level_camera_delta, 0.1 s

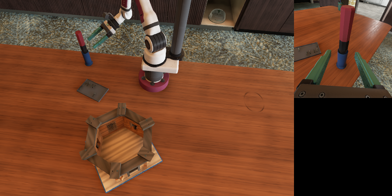R -300 796 863, -77 42 -48, -52 1 85, 62. Camera 936, 0 85 53, 100 0 0

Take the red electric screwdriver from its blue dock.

R488505493
